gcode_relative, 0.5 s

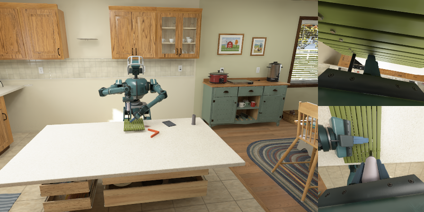R 451 -107 943, 1 -1 -100, 18 -98 1, 33. L 507 -85 811, -11 -74 -67, 99 -14 0, 0. Base. Camera 2499 -86 1568, -95 14 -29, 15 99 0

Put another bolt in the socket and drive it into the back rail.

T1 G91 G1 X0.0 Y0.4 Z13.9 A0.0 B0.0 C0.0 S1.4
T2 G91 G1 X-1.0 Y-1.4 Z10.8
